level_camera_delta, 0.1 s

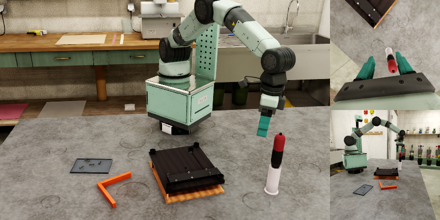R 313 462 909, -6 100 4, 34 -2 94, 60. Camera 712, 0 40 92, 100 0 0

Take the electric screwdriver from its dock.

R542486497497490495500
